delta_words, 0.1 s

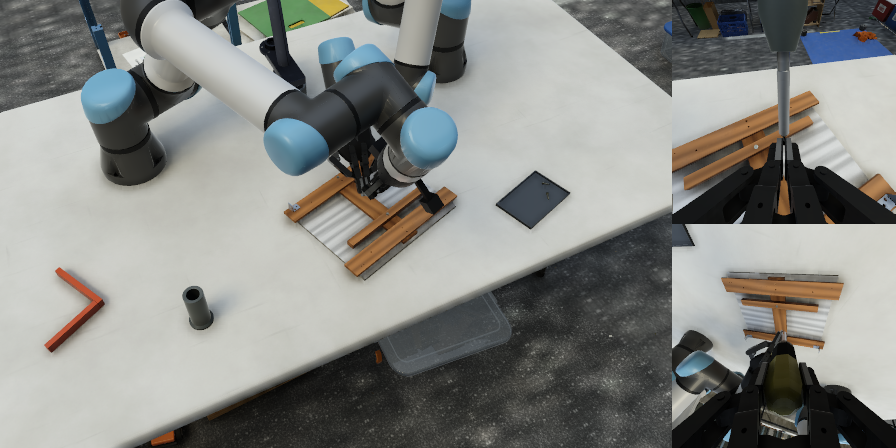R 81 820 754, -14 85 51, -74 25 -62, 33. L 48 966 872, 20 67 -72, -96 0 -26, 2. Camera 1073, -1 78 62, 100 1 0

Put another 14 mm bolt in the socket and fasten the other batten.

R away 1 cw 1 close 11 L up 1 tipaway 0 close 2
